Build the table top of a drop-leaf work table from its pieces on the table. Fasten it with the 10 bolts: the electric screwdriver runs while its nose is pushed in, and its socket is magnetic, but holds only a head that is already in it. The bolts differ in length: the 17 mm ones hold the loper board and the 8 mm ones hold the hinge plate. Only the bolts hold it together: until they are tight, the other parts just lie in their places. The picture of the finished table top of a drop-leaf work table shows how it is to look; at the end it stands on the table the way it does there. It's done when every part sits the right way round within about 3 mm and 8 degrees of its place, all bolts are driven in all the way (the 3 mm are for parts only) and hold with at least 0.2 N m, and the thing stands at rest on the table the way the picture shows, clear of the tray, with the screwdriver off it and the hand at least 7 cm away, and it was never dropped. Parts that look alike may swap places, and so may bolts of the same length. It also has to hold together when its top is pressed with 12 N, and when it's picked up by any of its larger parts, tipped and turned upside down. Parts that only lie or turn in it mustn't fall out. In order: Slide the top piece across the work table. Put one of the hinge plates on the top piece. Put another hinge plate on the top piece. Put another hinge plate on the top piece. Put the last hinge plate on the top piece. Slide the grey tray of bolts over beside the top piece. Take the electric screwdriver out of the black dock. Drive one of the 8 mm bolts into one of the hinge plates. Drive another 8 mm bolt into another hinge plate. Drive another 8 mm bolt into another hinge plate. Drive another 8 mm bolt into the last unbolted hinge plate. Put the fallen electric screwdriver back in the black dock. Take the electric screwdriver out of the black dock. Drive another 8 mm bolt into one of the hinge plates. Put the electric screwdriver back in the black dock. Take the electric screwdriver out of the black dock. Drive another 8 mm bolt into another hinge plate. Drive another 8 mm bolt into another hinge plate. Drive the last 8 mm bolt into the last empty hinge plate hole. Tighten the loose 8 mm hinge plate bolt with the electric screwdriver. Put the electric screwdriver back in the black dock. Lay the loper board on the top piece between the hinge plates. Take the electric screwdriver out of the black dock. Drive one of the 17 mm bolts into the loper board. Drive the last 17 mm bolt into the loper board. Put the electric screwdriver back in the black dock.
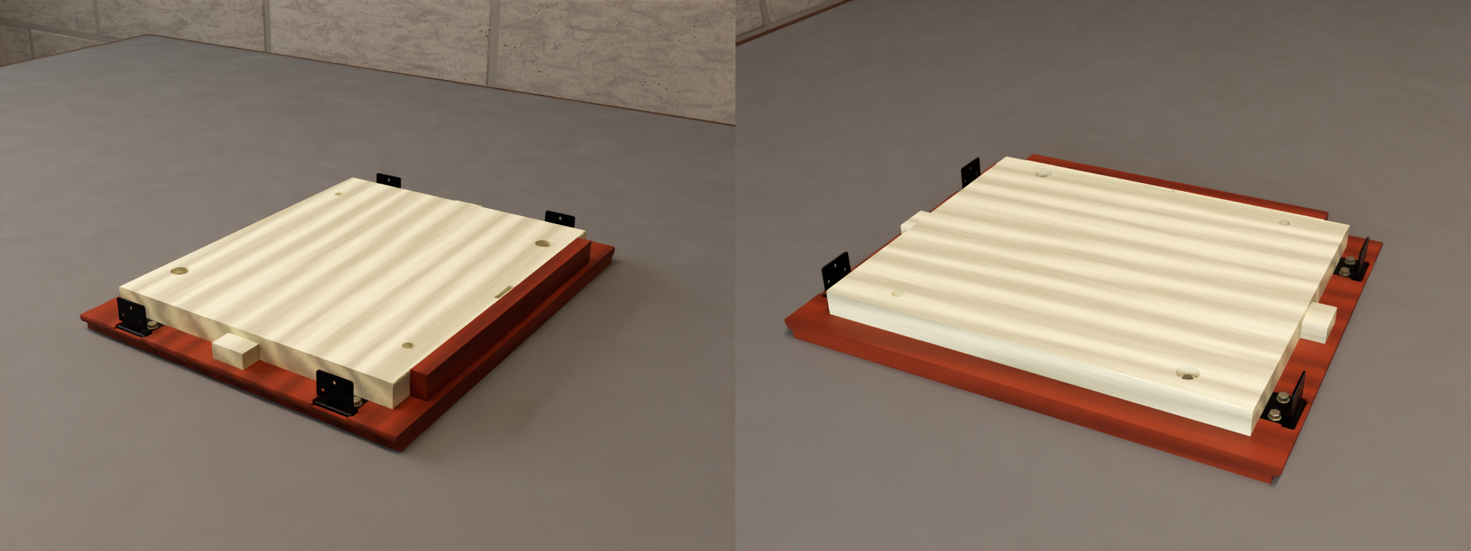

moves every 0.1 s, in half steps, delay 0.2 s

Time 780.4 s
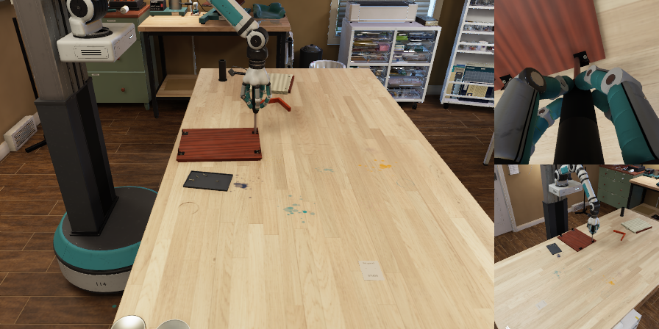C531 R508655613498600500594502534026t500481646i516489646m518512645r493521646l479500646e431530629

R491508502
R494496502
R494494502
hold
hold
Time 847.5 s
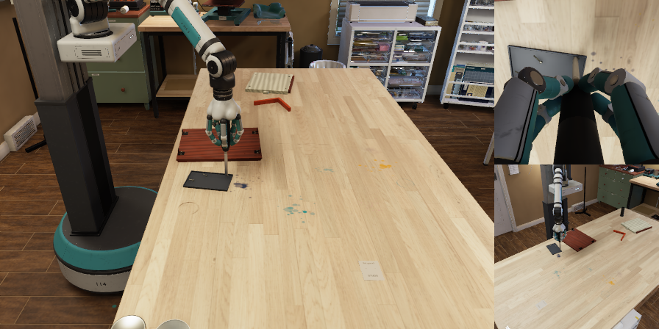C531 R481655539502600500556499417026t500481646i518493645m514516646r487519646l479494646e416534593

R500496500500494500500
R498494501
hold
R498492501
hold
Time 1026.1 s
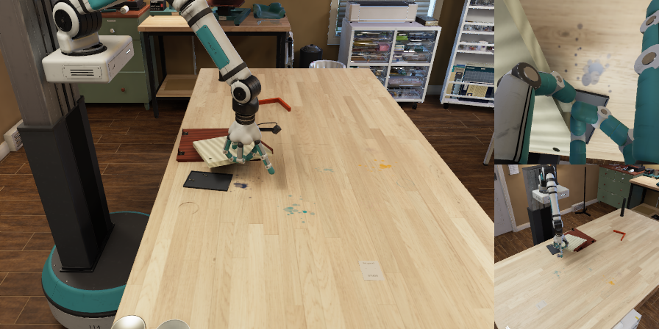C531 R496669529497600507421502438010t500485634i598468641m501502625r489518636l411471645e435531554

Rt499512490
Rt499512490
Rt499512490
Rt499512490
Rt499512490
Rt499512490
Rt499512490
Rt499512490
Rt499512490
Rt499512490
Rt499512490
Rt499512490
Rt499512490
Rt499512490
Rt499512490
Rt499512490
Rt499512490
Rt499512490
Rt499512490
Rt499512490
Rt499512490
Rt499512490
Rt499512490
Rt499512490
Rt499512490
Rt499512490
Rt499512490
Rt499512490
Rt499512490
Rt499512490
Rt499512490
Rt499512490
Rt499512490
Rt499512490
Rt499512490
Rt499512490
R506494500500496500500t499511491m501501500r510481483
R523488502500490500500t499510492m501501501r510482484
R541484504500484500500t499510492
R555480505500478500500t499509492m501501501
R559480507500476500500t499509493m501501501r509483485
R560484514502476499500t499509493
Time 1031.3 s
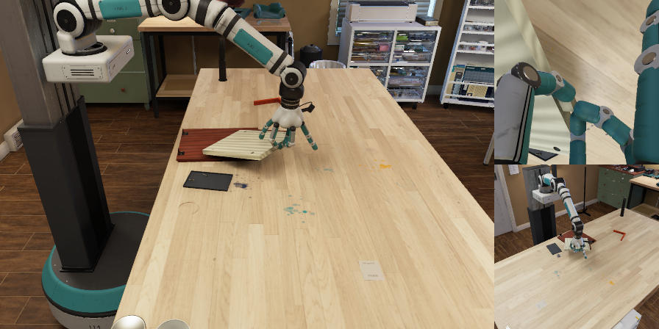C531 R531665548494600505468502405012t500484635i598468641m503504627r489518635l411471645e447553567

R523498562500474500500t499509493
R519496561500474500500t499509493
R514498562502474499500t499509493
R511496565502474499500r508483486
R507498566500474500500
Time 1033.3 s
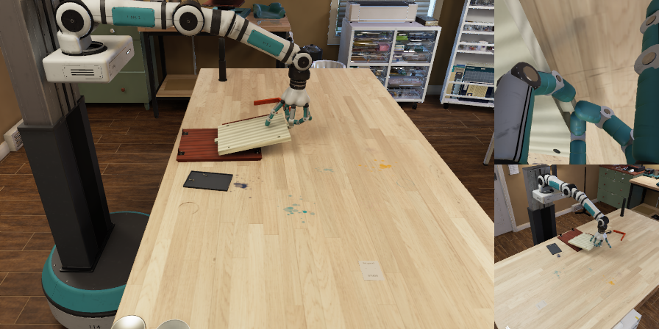C531 R542669599492600499537502407012t500484635i598468641m504505627r490518635l411471645e452571594

hold
hold
hold
hold
hold
hold
hold
hold
hold
hold
hold
hold
hold
Rt500510491r506483487
hold
hold
hold
hold
hold
hold
hold
hold
hold
hold
hold
Rr506483488
hold
hold
hold
Rt500511491
hold
Rr505483488
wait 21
Rr504483489
hold
R496496501
R487496506499498498500
R476494513496496498500
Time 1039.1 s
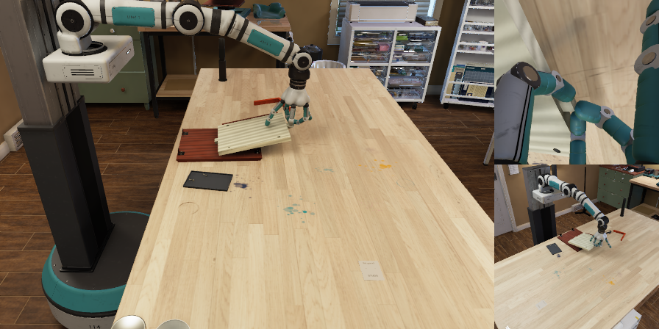C531 R542669599492600499537502407012t500484634i598468641m504505627r489518635l411471645e452570594

R464494510494496500500
R456496504497496500500
R452496500
R452494497500498500500
R458494497
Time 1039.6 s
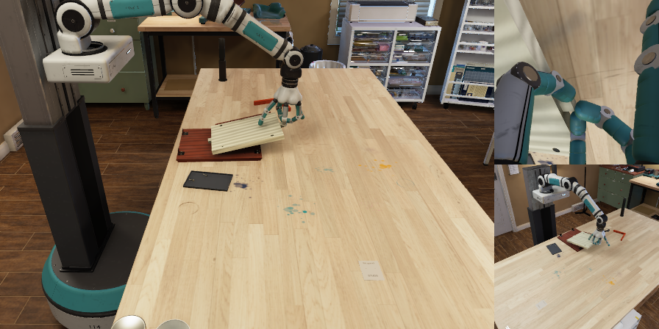C531 R535669601493600496541499409012t500484634i598468641m504505627r489518636l411471645e451557596

R466496498
R479496497
R492496497
hold
hold
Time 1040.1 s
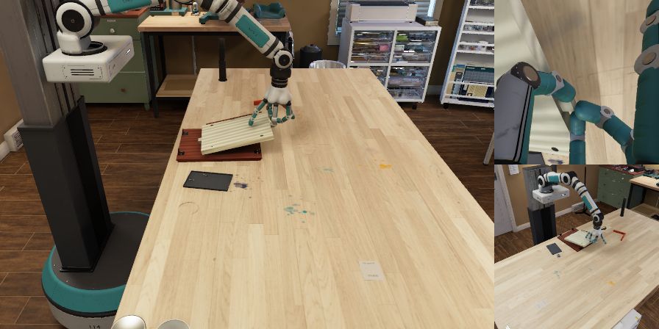C531 R526669601493600496541499409012t500484634i598468641m504505627r489517636l411471645e448546596

hold
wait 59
R494496508500496500500
R489496520498492501500
R481496527497488500500
R477496525497488500500
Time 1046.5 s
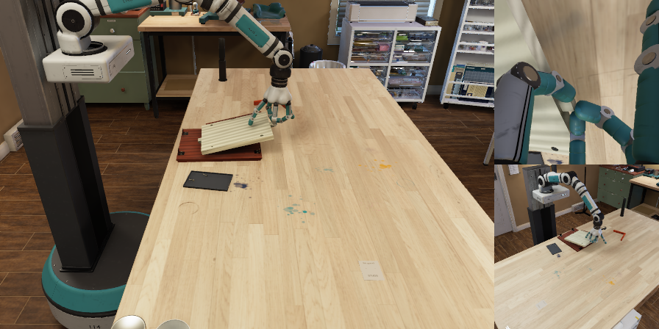C531 R526669602493600496543499410012t500484634i598468641m504505627r489517636l411471645e448546596

R468496515499492498500
R459496501500494500500r505483488
R457494493
R462496493500498500500
R475496495
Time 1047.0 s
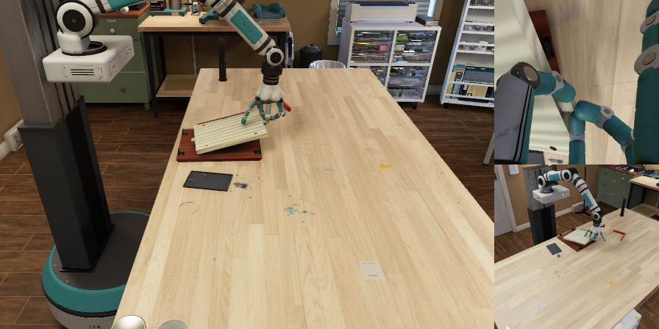C531 R518669606494600493551498414013t500484634i598468641m504505627r488517636l411471645e446540600

hold
hold
hold
hold
hold
hold
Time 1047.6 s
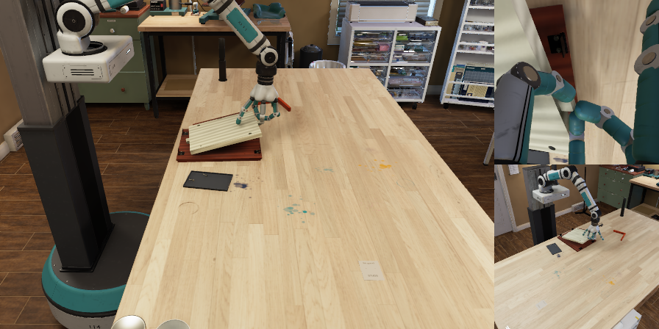C531 R514669605494600493551497414013t500484634i598468641m504505627r488517636l411471645e445536600

hold
Rr506483488
hold
hold
hold
hold
hold
hold
Rr507483487
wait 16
Rr508484487
hold
hold
hold
hold
hold
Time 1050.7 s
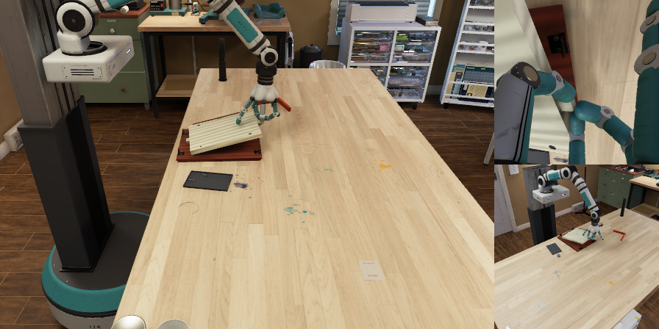C531 R514669605494600493551497414013t500484634i598468641m504505627r488517636l411471645e445536600

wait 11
Rt499510492
hold
hold
Rr509484486
hold
hold
hold
hold
hold
Rt499510492
Rt499510492
Rt499510492
Rt499510492
Rt499510492
Rt499510492
Rt499510492
R509498498t499510492
R523498499t499510492
R535496501t499510492
R540494500t499510492
R534496499
R528496499
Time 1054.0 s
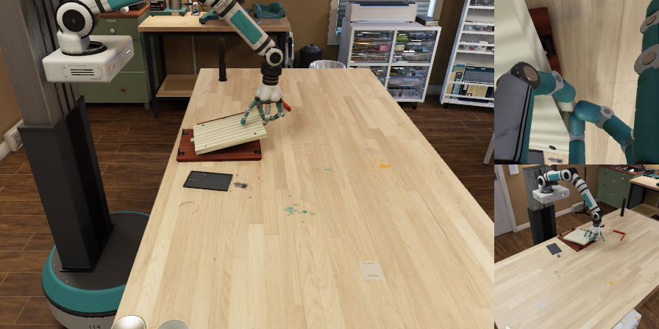C531 R520669606494600493551498414013t500484634i598468641m504505627r488517636l411471645e446539600

R516496500
R504496499r510484486
Rt499510493
Rt499510493
Rt499510493
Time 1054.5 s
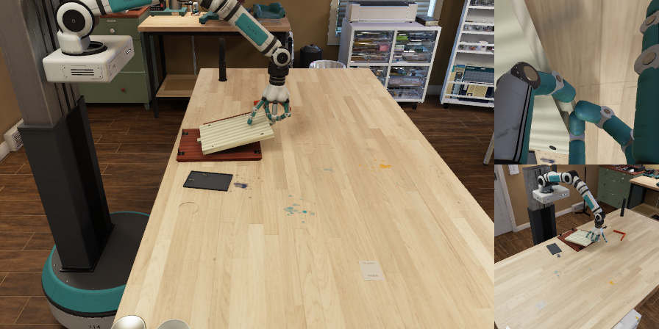C531 R525669606494600493551498414012t500484634i598468641m504505627r488517636l411471645e448545600

hold
hold
Rt499510492
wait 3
Rt499510493
Rt499510493
Rt499510493
hold
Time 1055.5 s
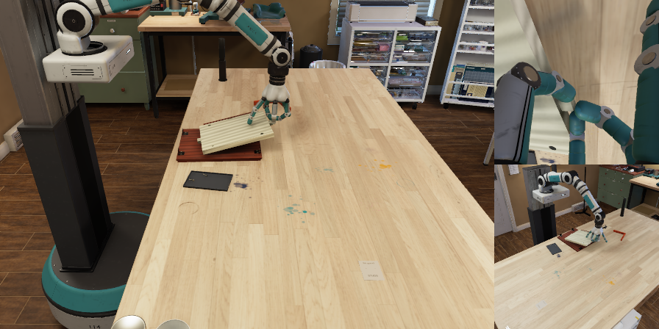C531 R525669606494600493551497414012t500484634i598468641m504505627r488517636l411471645e448545600

Rt499510492
Rt499510492
Rt499510492
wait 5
Rt499509493
Rt499509493
Rt499509492
Rt499510492r511484485
Rt499510492
Rt499509493r510485486
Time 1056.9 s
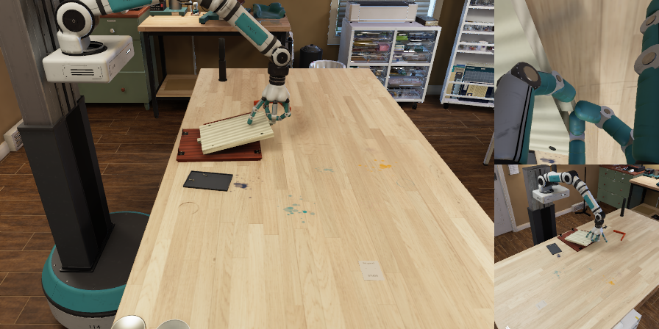C531 R525669606494600493551497414012t500484634i598468641m504505627r488517636l411471645e448545600

Rt499509493
Rt499509493
Rt499509493
Rt499509493
Rt499509493
Rt499509493r511484485
Rt499509493
Rt499509493
Rt499509493r511485486
Rt499509493
Rt499509493
Rt499509493r511484485
Rt499509493
Rt499509493
Rt499509493
Rt499509493
Rt499509493
Rt499509493
Rt499509493
Rt499509493
Rt499509493
Rt499509493
Rt499509493
Rt499509493
Rt499509493
Rt499509493
Rt499509493
Rt499509493
Rt499509493
Rt499509493
Rt499509493
Rt499509493
Rt499509493
Rt499509493r511485485
Rt499509493
Rt499509493
R493496498t499509493
R480496499497498500500t499509493
R467496499497496500500t499509493
R458496497497494500500t499509494r511485486
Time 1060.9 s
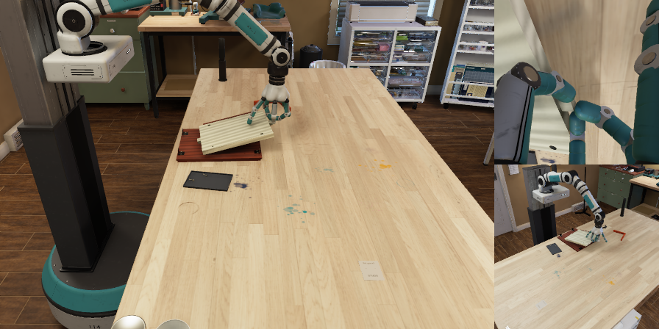C531 R525669606494600493551497414012t500485634i598468641m504505627r489518636l411471645e448545599

R461496494t499509494
R465496493500496500500t499509494
R475496495t499509493r511484485
Rt499509493
Rt499509494
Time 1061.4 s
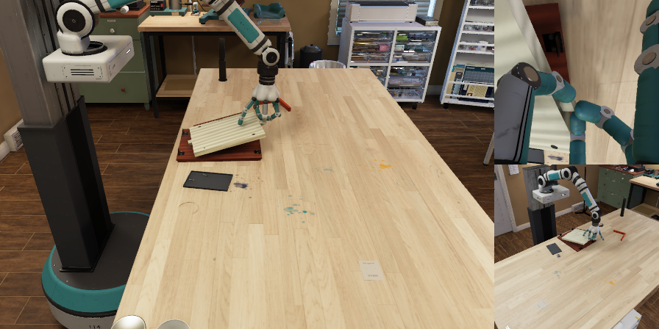C531 R516669605495599491554496416012t500485634i598468641m504505627r489518636l411471645e445537600

R497496497t499509494r510485486
Rt499509494
Rt499508493r511484485
Rt499508493
Rt499508493
Rt499508494
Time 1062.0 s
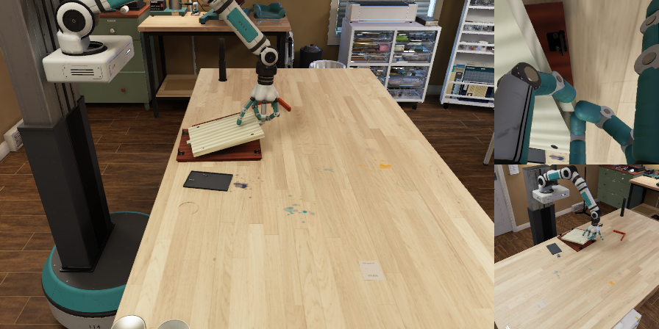C531 R515669605495599492554496416012t500485634i598468641m504505627r489518636l411471645e445536600

Rt499508494
Rt499508494
Rt499508494
Rt499508494
Rt499508494
Rt499508494
Rt499508494
Rt499508494
Rt499508494r511484484
Rt499508494
Rt499508494
Rt499508494
Rt499508494
Rt499508494
Rt499508494
Rt499508494
Rt499508494
Rt499508494
Rt499508494
Rt499508494
Rt499508494
Rt499508494
Rt499508495
Rt499508495
Rt499508495r511483484
Rt499508494
Rt499508494
Rt499508494
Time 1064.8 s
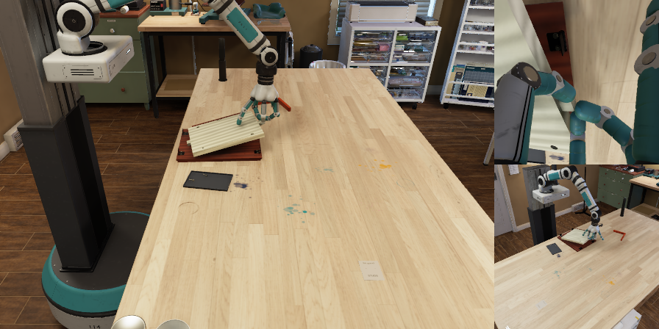C531 R515669605494599492554496416012t500484634i598468641m504505627r489518636l411471645e445536600

Rt499508494
Rt499508494
Rt499508494
Rt499508494
Rt499508494
Rt499508494
Rt499508494
Rt499508494
Rt499508494
Rt499508494
Rt499508494
Rt499508494
Rt499508494
Rt499508494
Rt499508494
Rt499508494
Rt499508494
Rt499508494
Rt499508494
Rt499508494
Rt499508494
Rt499508494
Rt499508494
Rt499508494
Rt499508494
Rt499508494
Rt499508494
Rt499508494
R499496498t499508494
R513496499t499508494
R527496500t499508494
R537496500t499509494
R538496498t499509494
R536496498t499509494
R526496499t499509494
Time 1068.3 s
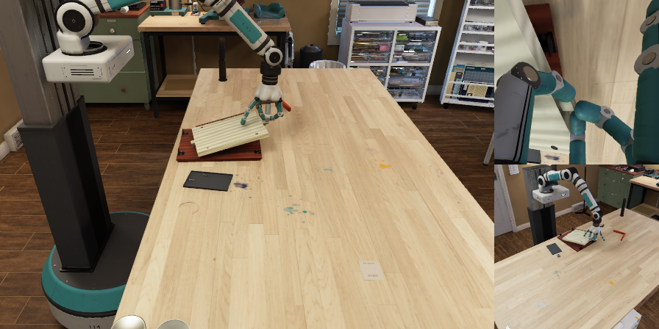C531 R520669605494599491554496416012t500484634i598468641m504505627r489517636l411471645e446540600

R513494499t499509494
Rt499509494r510483484
Rt499509493
R499496498t499509493
Rt499509493
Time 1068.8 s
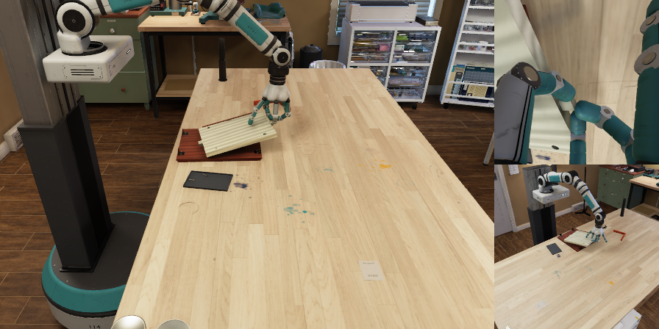C531 R526669605494599492554496416012t500484635i598468641m504505627r490517636l411471645e448545600

Rt499509493
Rt499509493
Rt499509493
Rt499509493
Rt499509493
Rt499509493
Rt499509493
Rt499509493
Rt499509493
Rt499509493
Rt499509493
Rt499510493
Rt499510493
Rt499510493
Rr509483485
hold
hold
hold
hold
hold
hold
Rt499510492
Rt499510492
Rt499510492
Rt499510492
Rt499510492r508483485
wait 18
Rr507483486
hold
hold
hold
hold
hold
hold
hold
hold
hold
hold
Rt500511491
hold
hold
hold
R498496494500502500500
R497496481500506500500
R496494471500510500500
R494496466500512500500t500510492r506483487
R493496464500514500500
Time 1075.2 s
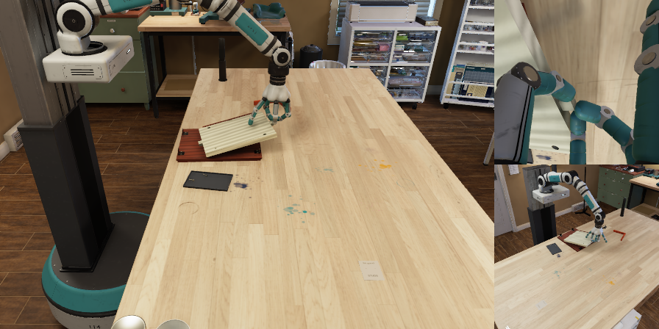C531 R526669604494599492553496415012t500484635i598468641m504505627r490517636l411471645e448545599

R495496464498514501500
R497496466498514501500t500511491r506483486
R494498466500514500500
R494496466500514500500
R495496464500514500500t500510492r506483487
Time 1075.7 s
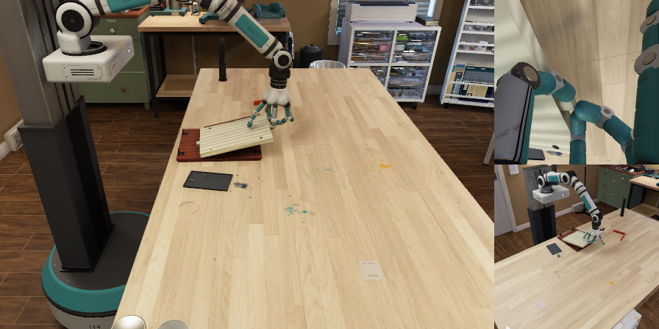C531 R525669595493599492541495409012t500484635i598468641m504505627r490517636l411471645e448545594

R495496464500512500500
R494496466500512500500
R495496464497514500500t500511491
R495496464497514500500
R492496470500512500500
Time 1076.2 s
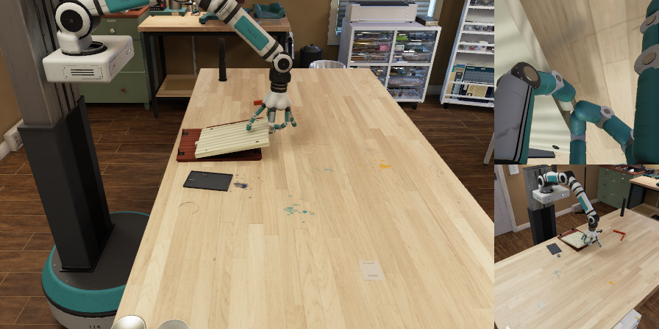C531 R524669586492599493530496405012t500484635i598468641m504505627r490517636l411471645e448544589

R483496475500510500500t500510492r505483487
R473496487500506500500
R462496499
R460494506500498500500t500510491
R464496507
